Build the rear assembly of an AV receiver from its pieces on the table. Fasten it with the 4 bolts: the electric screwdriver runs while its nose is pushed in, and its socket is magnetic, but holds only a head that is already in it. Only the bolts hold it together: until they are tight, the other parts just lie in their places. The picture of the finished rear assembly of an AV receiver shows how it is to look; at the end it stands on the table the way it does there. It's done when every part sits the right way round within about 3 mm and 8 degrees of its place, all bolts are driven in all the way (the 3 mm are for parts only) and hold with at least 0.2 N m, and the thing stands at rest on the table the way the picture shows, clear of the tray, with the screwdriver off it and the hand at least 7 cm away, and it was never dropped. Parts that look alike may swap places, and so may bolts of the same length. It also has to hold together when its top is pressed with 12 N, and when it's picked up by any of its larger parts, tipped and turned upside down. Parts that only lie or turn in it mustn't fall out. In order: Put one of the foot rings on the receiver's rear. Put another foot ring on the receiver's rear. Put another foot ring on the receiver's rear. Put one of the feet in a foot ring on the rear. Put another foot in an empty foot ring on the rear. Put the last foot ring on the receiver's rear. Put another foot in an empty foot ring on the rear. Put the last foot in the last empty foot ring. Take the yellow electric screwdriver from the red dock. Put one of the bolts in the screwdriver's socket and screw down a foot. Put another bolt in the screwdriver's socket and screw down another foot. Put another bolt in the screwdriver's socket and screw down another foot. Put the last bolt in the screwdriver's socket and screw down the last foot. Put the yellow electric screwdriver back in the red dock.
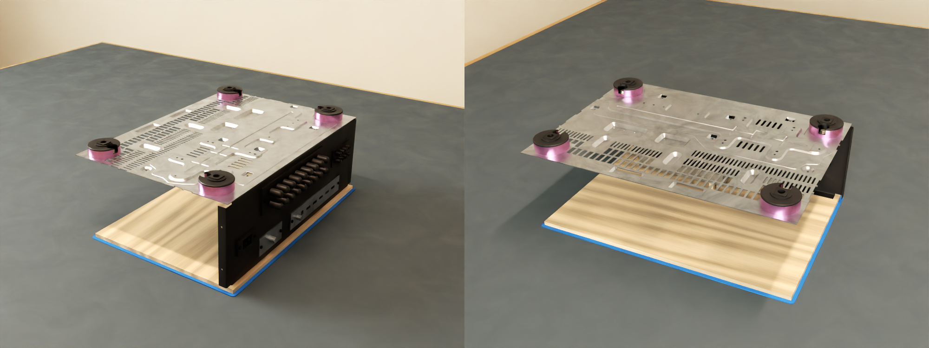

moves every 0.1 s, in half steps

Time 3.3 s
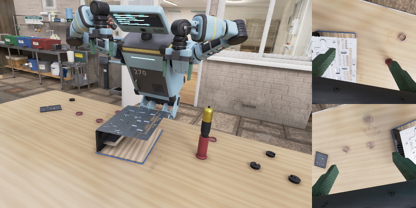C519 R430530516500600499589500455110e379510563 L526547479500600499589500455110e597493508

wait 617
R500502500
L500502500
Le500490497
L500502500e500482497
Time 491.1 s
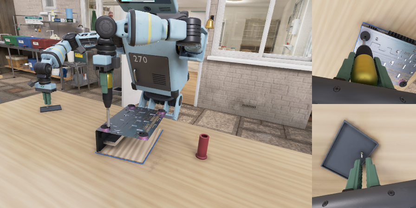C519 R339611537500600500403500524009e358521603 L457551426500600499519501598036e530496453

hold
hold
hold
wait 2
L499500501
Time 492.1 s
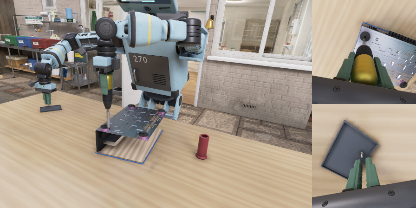C519 R339611537500600500403500524009e358521603 L457552426500600499519501598036e530497452

hold
hold
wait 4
L500504500
L500508500
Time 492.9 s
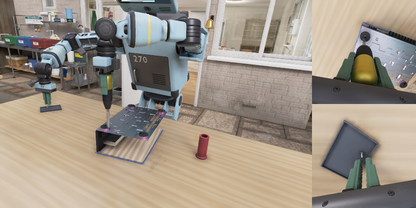C519 R339611538500600500403500524009e358521603 L457552426500600499519501598036e530497452

L500510500
R500500500 L500510500
L500510500
L500510500
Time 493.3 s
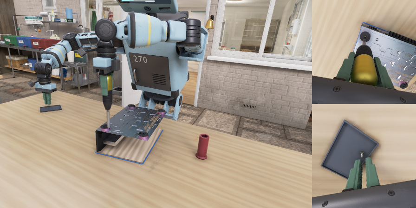C519 R339611538500600500403500524009e358521603 L457553426500600499519501598036e530497452

L500510500
L500512500
hold
L500512500
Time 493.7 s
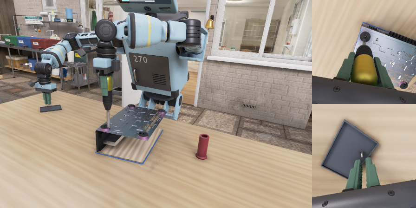C519 R339611538500600500403500524009e358521603 L457553426500600499519501598036e530497452

hold
hold
L500512500
L500514500
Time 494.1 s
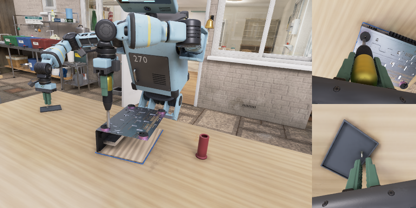C519 R339611538500600500403500524009e358521603 L457554426500600498519501598036e530497452

hold
hold
hold
hold
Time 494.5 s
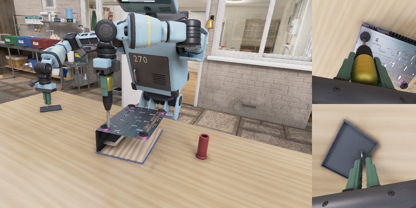C519 R339611538500600500403500524009e358521603 L457554426500600498519502598036e530498452

hold
hold
hold
hold
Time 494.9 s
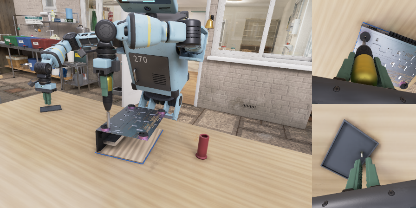C519 R339611538500600500403500524009e358521603 L457554426500600498519502598036e530498452

L500514500
hold
hold
hold
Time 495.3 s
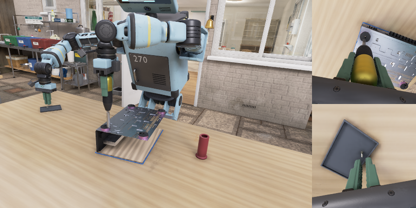C519 R339611538500600500403500524009e358521604 L457554426500600498519502598036e530498452

hold
hold
hold
L500514500
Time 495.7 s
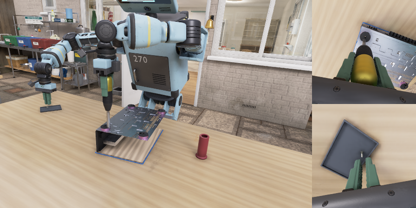C519 R339611538500600500403500524009e358521604 L457554426500600498519502598036e530498452

hold
hold
hold
hold
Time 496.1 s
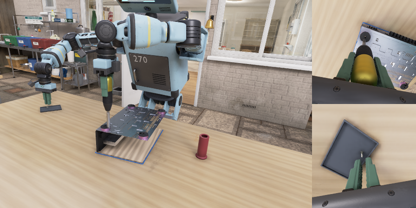C519 R339611538500600500403500524009e358521604 L457554426500600498519502598036e530498452

L500514500
hold
hold
hold
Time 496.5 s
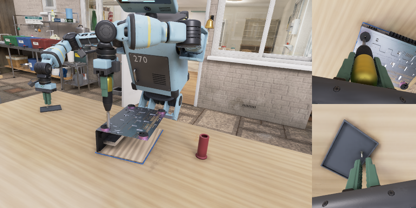C519 R339611538500600500403500524009e358521604 L457554426500600498519502598036e530498452

L500514500
hold
hold
L500514500
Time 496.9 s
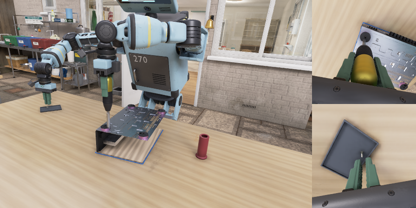C519 R339611538500600500403500524009e358521604 L457554426500600499518502598036e530498452

hold
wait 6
L500512500
L500504500
L500492500
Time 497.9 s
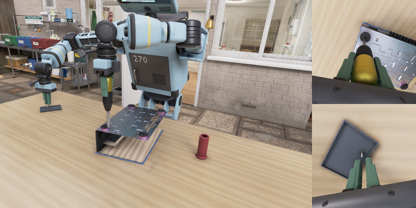C519 R339611538500600500403500524009e358521604 L457554426500600499519501598036e530498452

L500482500
L500474500
L500456500
L500454503
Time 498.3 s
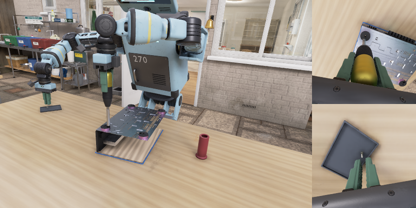C519 R339611537500600500403500524009e358521604 L457549426500600499519501598036e530495453

L500462503
L500472500
hold
hold
